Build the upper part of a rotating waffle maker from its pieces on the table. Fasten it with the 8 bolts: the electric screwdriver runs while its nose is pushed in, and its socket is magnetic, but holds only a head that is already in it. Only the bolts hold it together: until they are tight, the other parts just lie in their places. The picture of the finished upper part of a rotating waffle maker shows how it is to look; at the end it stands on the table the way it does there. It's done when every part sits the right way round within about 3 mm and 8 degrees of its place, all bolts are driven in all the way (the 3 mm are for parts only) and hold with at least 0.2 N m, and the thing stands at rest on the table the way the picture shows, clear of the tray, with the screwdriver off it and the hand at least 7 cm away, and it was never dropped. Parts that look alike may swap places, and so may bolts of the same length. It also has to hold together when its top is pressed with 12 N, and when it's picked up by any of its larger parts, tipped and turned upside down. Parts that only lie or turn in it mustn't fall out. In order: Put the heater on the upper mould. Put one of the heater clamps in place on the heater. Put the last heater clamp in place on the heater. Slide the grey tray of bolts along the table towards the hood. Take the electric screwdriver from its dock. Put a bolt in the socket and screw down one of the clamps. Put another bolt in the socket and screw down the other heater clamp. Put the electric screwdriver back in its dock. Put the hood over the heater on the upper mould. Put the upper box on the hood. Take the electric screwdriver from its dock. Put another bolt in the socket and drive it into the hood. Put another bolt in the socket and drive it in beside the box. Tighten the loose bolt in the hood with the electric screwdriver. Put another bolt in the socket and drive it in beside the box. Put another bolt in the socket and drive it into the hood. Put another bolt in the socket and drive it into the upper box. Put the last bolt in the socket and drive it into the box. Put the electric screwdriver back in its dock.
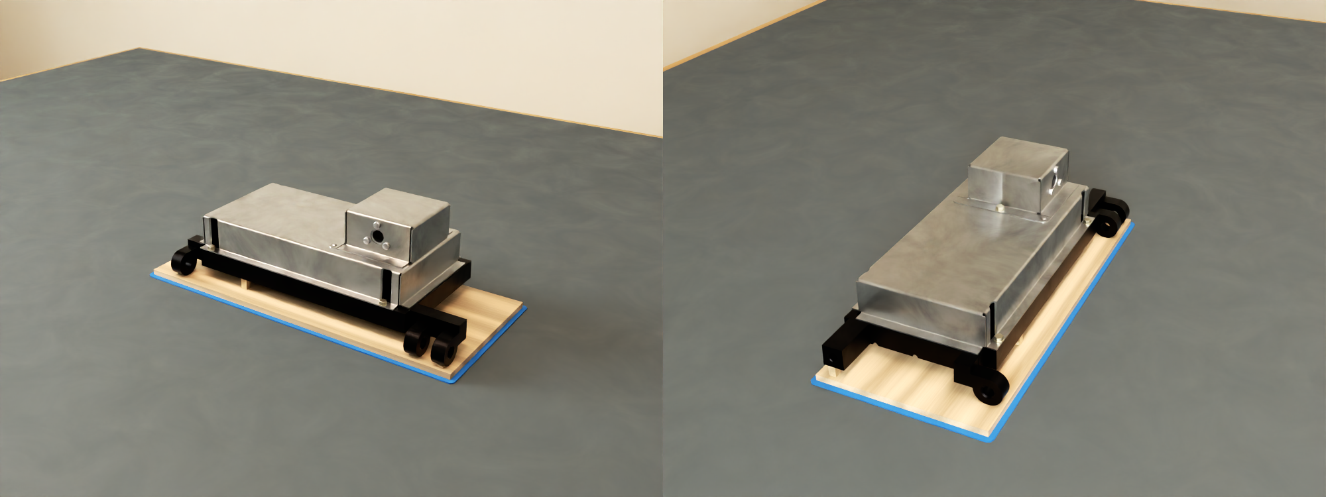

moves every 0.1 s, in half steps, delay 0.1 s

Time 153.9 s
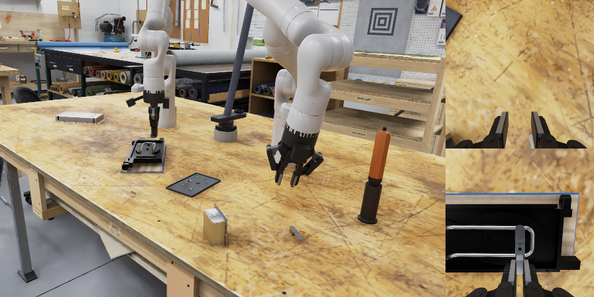C518 R441590567500600500489500599007e441448616 L546584449492597525600508501028e521468490

L580512437473476487500
L577510440474476489500
L565512449476480490500
L543518467484488494500
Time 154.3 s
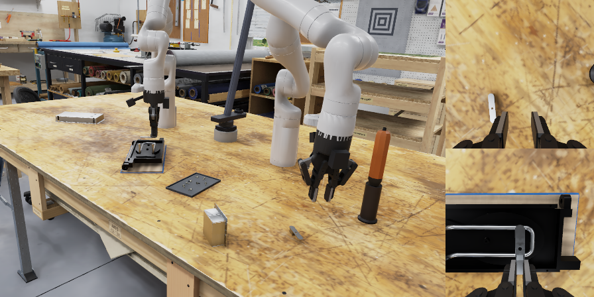C518 R441590567500600500489500599007e441448616 L561586437497600508599501516028e524468488

L518522486492494497500
L505516496
L499506498
hold
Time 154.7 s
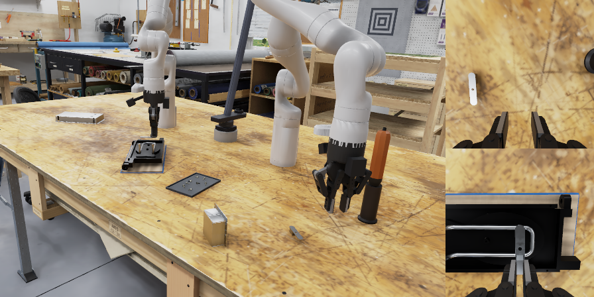C518 R441590567500600500489500599007e441448616 L568590433500600501598500522028e525470486

hold
hold
L500500500
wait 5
R500502500
R500510500
